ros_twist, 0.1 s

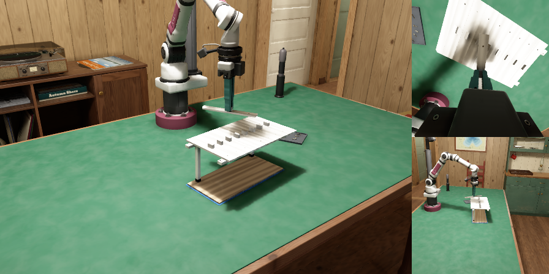R 431 -68 209, -1 2 -100, 50 -87 -2, 7. Camera 1231 -710 570, -75 52 -41, 57 82 0

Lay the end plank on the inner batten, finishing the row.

twist: {linear: {x: 0.104, y: -0.199, z: -0.016}, angular: {x: -0.01, y: 0.03, z: -0.54}}
gripper: {position: 0.000}
